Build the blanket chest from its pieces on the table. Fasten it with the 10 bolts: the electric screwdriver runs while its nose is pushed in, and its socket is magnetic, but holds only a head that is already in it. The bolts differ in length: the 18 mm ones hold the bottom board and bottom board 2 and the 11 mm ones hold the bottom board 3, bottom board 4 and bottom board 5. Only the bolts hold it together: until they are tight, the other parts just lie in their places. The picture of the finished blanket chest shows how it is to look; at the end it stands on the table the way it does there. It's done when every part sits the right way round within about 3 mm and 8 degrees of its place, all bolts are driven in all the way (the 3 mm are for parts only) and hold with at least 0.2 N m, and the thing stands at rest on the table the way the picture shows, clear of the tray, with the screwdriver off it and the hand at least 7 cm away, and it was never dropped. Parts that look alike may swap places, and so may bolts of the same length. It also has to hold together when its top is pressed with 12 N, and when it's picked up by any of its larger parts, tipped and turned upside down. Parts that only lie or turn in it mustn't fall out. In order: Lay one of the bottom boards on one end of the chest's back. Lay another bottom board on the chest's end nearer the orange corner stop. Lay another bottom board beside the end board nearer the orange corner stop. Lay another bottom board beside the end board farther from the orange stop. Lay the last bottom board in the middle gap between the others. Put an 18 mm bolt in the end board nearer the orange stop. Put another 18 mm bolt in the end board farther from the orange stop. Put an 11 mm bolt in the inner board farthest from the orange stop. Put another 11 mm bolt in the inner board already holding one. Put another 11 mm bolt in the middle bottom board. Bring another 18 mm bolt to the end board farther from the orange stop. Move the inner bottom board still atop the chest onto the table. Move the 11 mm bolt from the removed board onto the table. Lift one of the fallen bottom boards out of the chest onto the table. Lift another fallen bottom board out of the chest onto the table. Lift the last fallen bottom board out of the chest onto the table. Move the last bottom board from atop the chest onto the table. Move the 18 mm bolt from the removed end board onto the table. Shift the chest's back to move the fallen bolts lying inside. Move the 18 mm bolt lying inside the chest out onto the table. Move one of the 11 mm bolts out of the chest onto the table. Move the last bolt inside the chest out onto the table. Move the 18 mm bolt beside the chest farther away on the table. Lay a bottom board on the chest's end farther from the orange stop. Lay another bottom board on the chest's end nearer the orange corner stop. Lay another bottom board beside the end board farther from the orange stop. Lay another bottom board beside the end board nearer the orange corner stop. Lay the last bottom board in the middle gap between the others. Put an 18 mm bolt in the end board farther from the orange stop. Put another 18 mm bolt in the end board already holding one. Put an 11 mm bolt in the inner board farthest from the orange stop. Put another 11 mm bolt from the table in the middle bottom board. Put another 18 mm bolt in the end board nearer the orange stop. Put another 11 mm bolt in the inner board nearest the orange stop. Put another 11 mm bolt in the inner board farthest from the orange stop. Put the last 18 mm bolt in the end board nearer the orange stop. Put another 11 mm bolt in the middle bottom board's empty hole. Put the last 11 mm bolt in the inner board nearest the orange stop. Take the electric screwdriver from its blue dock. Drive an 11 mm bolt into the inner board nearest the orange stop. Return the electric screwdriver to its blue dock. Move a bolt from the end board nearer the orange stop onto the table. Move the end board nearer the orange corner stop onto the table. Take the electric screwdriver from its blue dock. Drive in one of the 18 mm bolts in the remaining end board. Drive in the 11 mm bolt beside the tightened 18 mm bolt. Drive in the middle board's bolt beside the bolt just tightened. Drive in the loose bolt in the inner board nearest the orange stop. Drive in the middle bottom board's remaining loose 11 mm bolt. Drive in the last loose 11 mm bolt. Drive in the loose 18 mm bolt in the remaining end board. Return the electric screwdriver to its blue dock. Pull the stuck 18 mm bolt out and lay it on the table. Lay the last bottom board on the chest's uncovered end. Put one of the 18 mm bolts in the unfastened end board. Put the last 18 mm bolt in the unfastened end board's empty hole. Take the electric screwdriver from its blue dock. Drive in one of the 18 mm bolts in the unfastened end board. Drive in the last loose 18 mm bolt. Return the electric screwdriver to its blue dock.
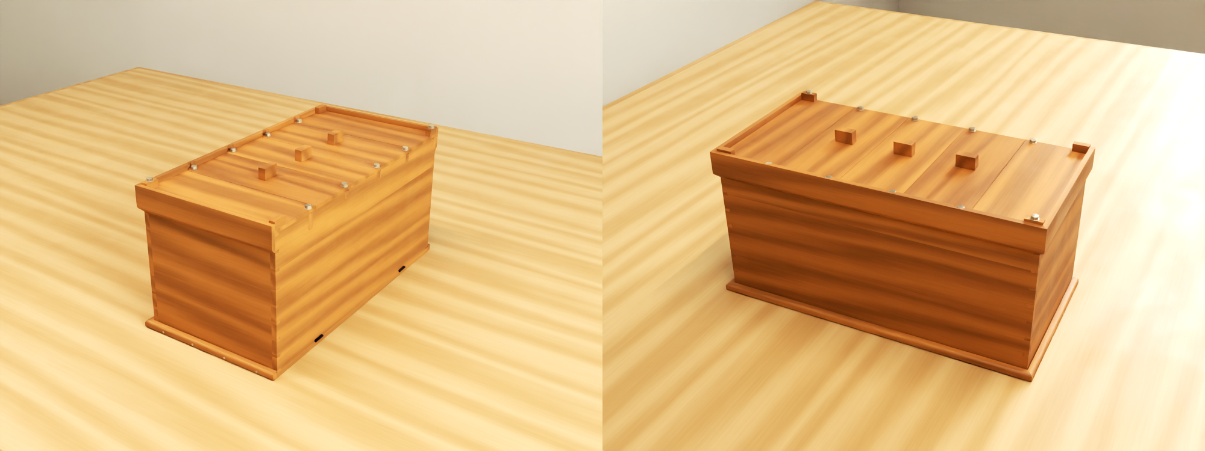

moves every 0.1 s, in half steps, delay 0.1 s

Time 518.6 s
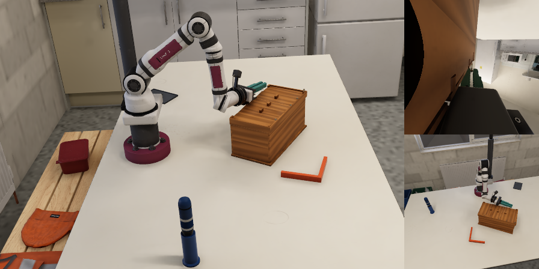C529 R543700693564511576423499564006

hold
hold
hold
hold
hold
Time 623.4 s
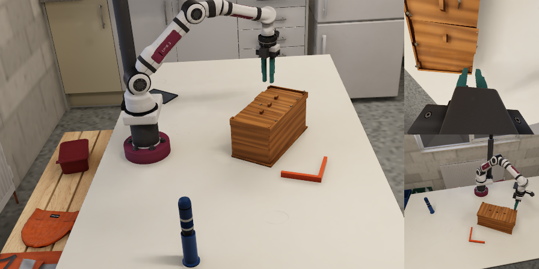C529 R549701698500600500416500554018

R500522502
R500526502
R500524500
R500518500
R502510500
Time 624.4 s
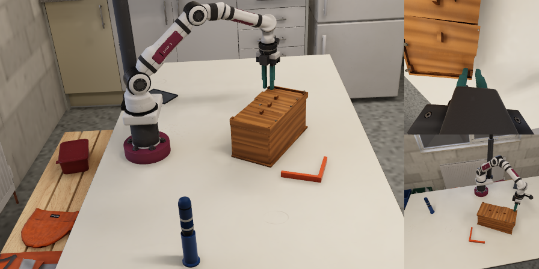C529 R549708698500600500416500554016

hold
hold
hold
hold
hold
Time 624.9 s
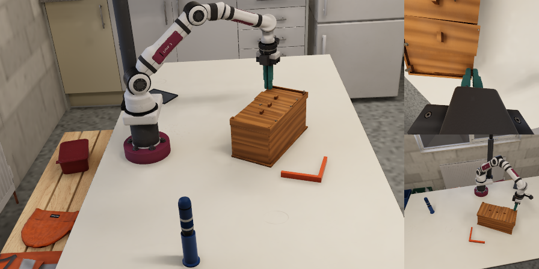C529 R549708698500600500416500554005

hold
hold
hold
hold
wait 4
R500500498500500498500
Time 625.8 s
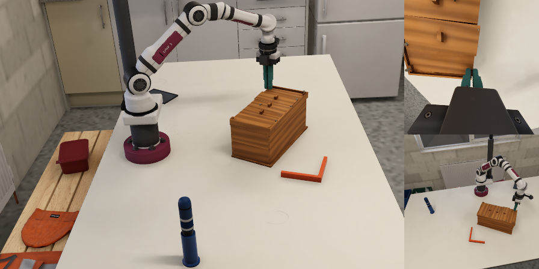C529 R549708698500600500416500554005

hold
R500500500498500496500
hold
R500498500498500496500
hold
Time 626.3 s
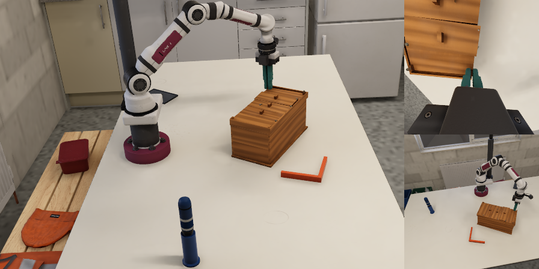C529 R549708698502600499416502554005

hold
hold
hold
hold
hold
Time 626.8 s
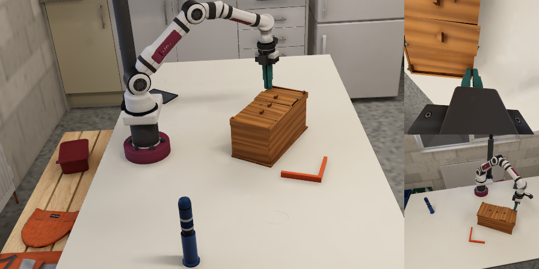C529 R549708698503600499416503554005

hold
hold
hold
hold
hold
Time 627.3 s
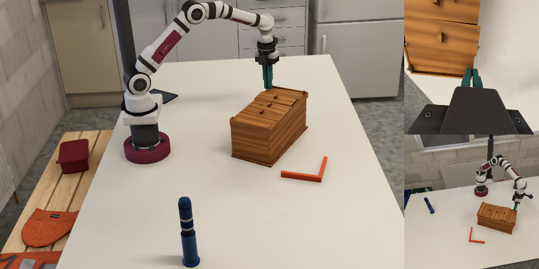C529 R549708698503600499416503554005

hold
hold
hold
hold
hold
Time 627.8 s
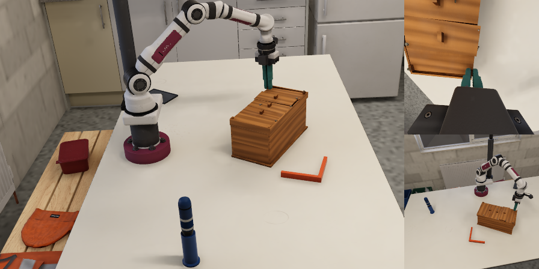C529 R549708698503600499416503554005

hold
hold
hold
hold
hold
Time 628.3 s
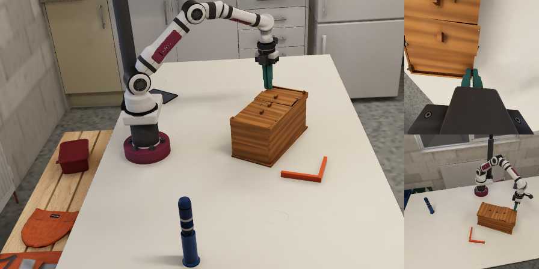C529 R549708698503600499416503554005

hold
hold
hold
hold
hold
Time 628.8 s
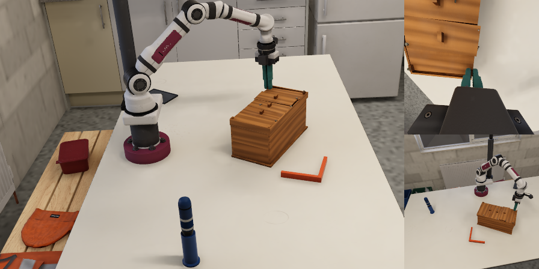C529 R549708698503600499416503554005

hold
hold
hold
hold
hold
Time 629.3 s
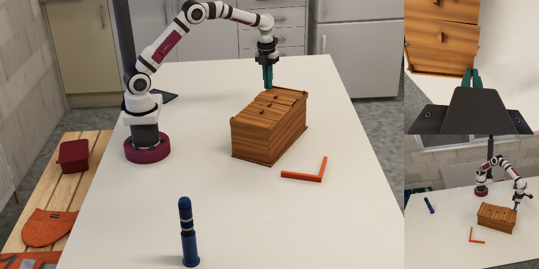C529 R549708698503600499416503554005

hold
hold
hold
hold
hold
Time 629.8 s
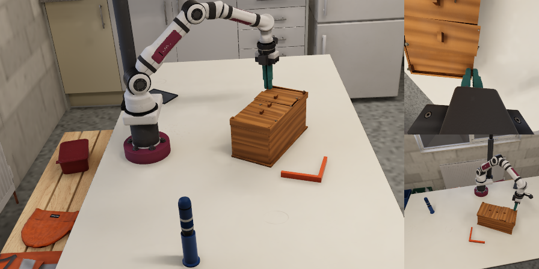C529 R549708698503600499416503554005

hold
hold
hold
hold
hold
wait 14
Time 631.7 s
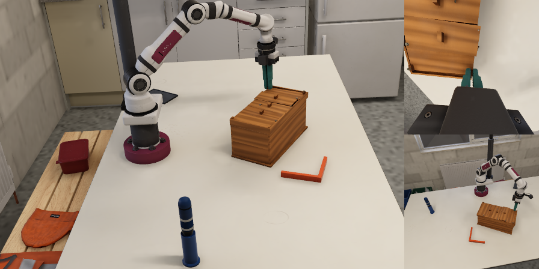C529 R549708698503600499416503554005

hold
hold
hold
hold
hold
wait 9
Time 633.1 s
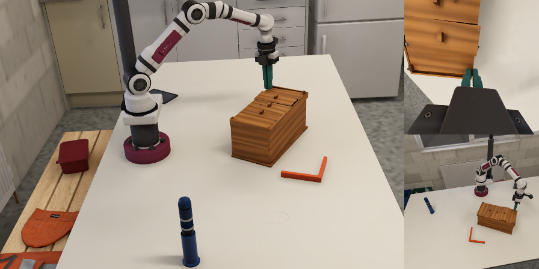C529 R549708698503600499416503554005

hold
hold
hold
hold
hold
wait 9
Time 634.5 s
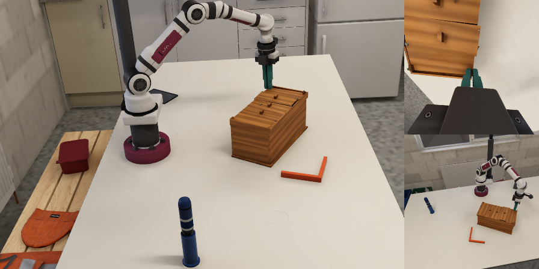C529 R549708698503600499416503554005

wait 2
R502502502500500502500
hold
R502500502502500502500
R502498504
R504500506
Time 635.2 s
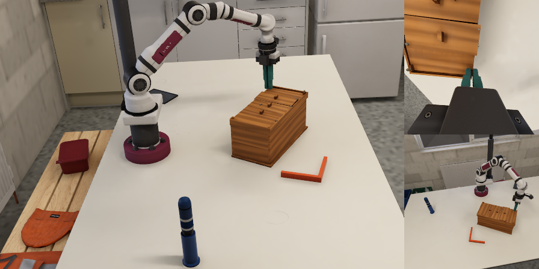C529 R549708699501600499416502554005

R504500506
R502500506
R502500504
R502500502502498502500
hold
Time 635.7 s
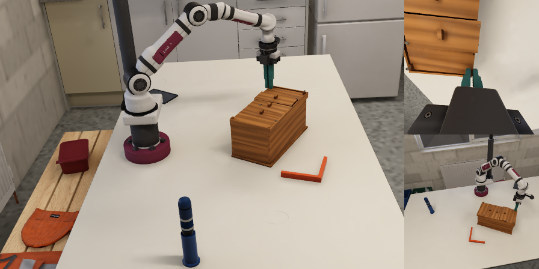C529 R550708700501600499417501555005

hold
hold
hold
hold
hold
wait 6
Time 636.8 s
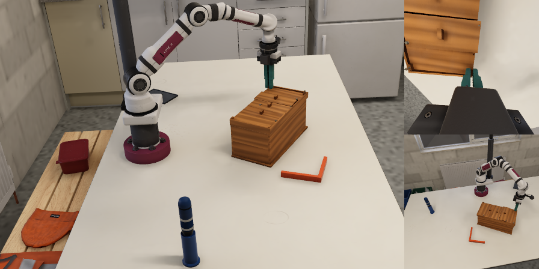C529 R550708700500600500417500555005

hold
hold
hold
hold
hold
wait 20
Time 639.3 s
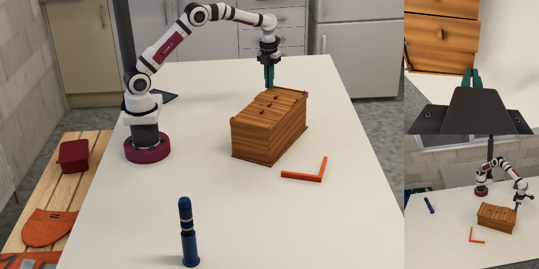C529 R550708700500600500416500555005

hold
hold
hold
hold
hold
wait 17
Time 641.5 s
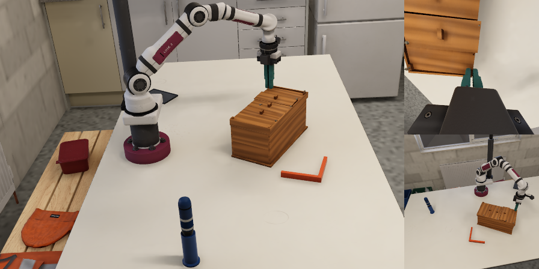C529 R550708700500600500416500555005

hold
hold
hold
hold
hold
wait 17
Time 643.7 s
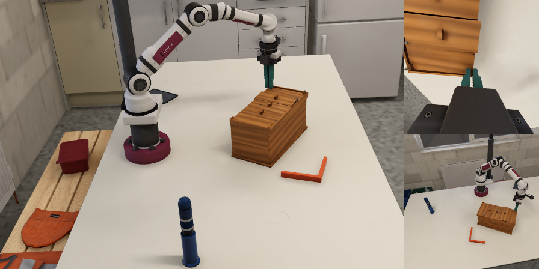C529 R550708700500600500416500555005

hold
hold
hold
hold
hold
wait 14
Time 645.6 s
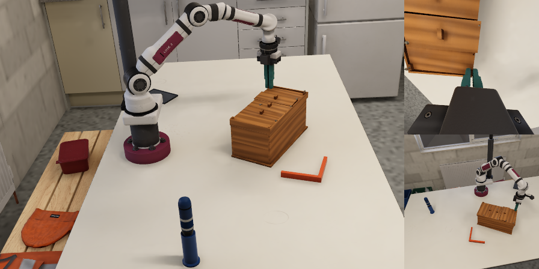C529 R550708700500600500416500555005

hold
hold
hold
hold
hold
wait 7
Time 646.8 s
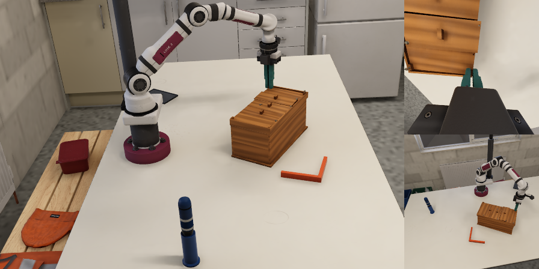C529 R550708700500600500416500555005

hold
hold
hold
hold
hold
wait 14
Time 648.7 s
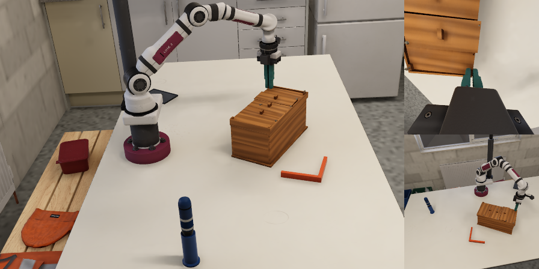C529 R550708700500600500416500555005

hold
hold
hold
hold
hold
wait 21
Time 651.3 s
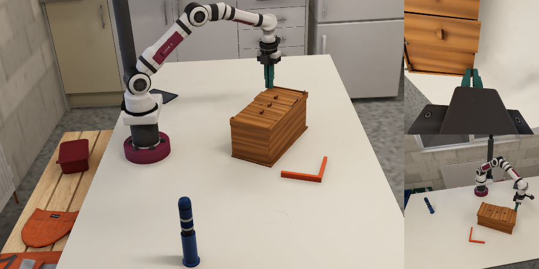C529 R550708700500600500416500555005

hold
hold
hold
hold
hold
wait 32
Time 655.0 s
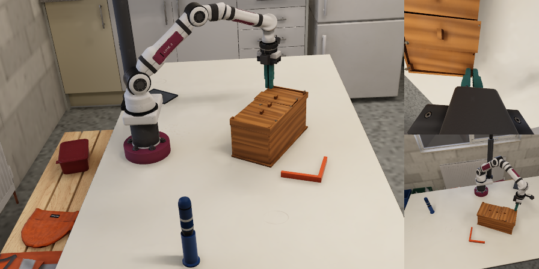C529 R550708700500600500416500555005

hold
hold
hold
hold
hold
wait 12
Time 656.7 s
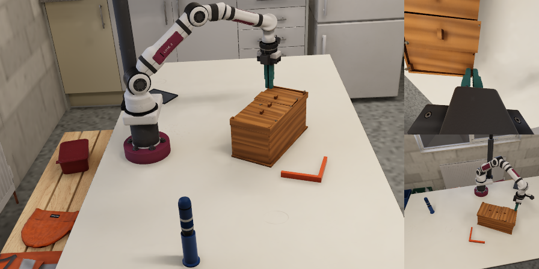C529 R550708700500600500416500555005

hold
hold
hold
hold
hold
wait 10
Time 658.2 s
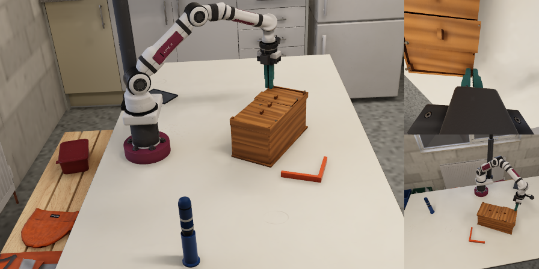C529 R550708700500600500416500555005

hold
hold
hold
hold
hold
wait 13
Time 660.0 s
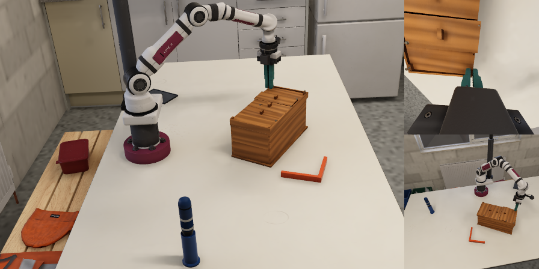C529 R550708700500600500416500555005

R500500502498498498500
hold
hold
R500498502500500498500
hold
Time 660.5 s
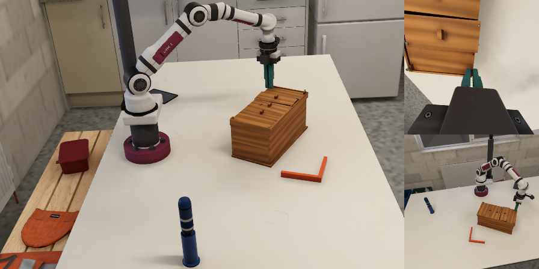C529 R550708700501600499416502554005

R498500502500498498500
hold
R500500500
R500498500500498500500
R500500500
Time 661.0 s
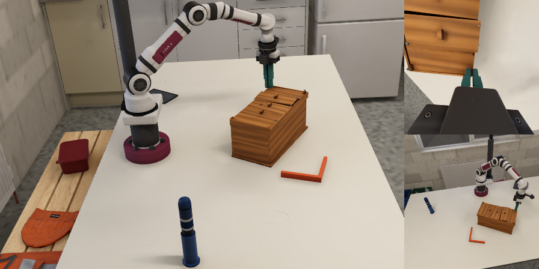C529 R550708700502600499416503554005

hold
hold
hold
hold
hold
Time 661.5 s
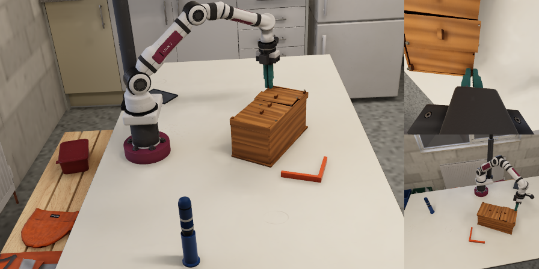C529 R550708700503600499416503554005

hold
hold
hold
hold
hold
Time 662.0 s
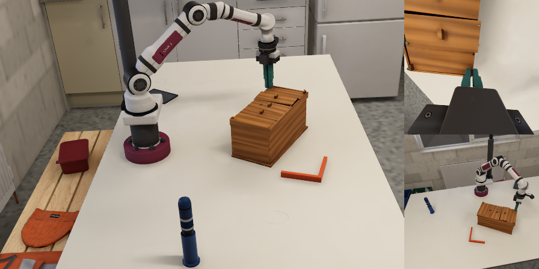C529 R550708700503600499416503554005

hold
hold
hold
hold
hold
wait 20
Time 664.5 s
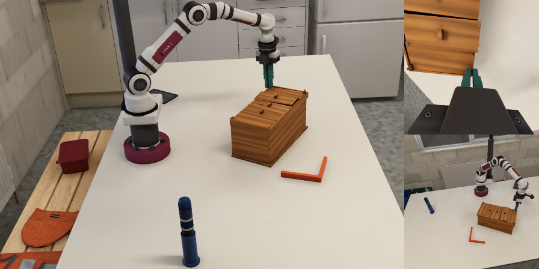C529 R550708700503600499416503554005

hold
hold
hold
hold
hold
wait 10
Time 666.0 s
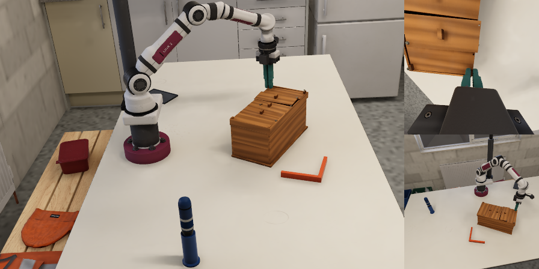C529 R550708700502600499416503554005

hold
hold
hold
hold
hold
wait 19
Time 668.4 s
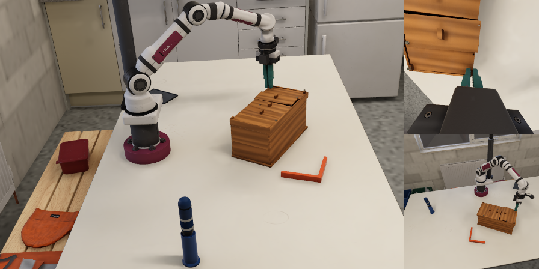C529 R550708700502600499416503554005

hold
hold
hold
hold
hold
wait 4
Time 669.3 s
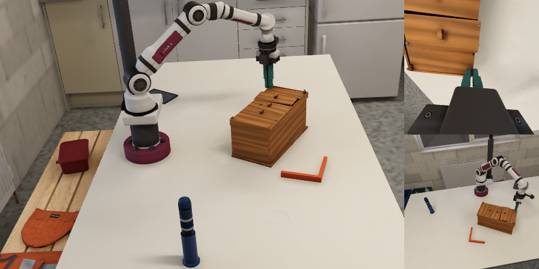C529 R550708700502600499416503554005

hold
hold
hold
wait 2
R502500498
hold
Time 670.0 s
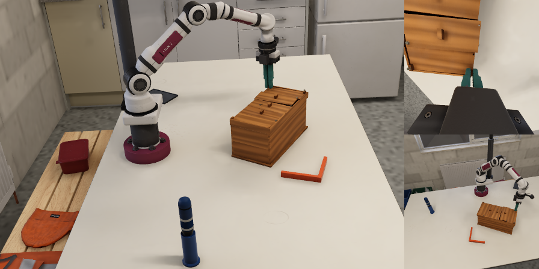C529 R550708700502600499416503554005

hold
R502500500
R504500500500500502500
hold
R502500500502500502500
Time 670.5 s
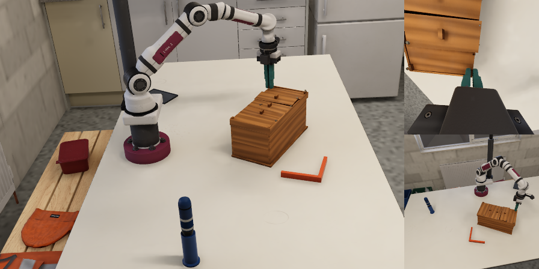C529 R550708700501600499416502554005

R502500500502500502500
hold
hold
hold
hold
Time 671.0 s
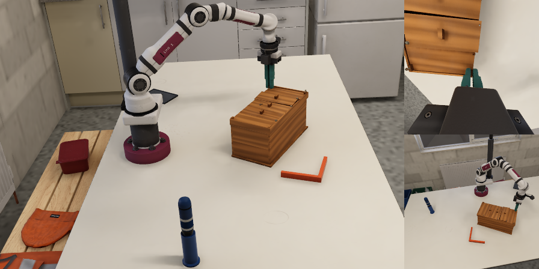C529 R550708700500600500416501554005

hold
hold
hold
hold
hold
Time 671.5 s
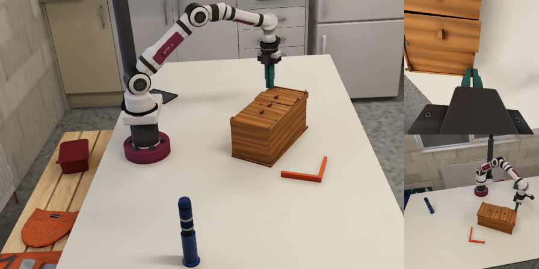C529 R550708700500600500416500554005

hold
hold
hold
hold
hold
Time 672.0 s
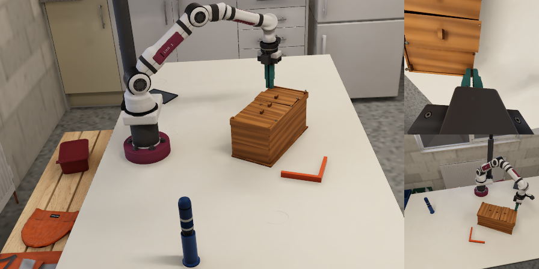C529 R550708700500600500416500554005

hold
hold
hold
hold
hold
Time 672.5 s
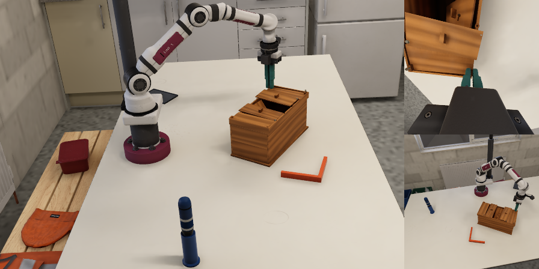C529 R550708700500600500416501554005

hold
hold
hold
hold
hold
